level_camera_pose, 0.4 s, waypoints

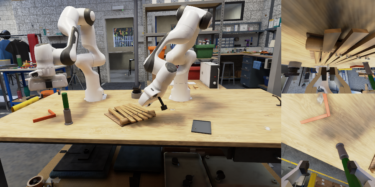R -537 257 1000, 0 100 -1, 88 0 47, 80. L 32 345 1006, -42 83 37, -65 1 -76, 6. Camera 436, -1 26 96, 100 4 0
R366564500500600499588500547080 L508586502458583537435501424006

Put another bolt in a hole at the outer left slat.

L508591502458583537435501424000
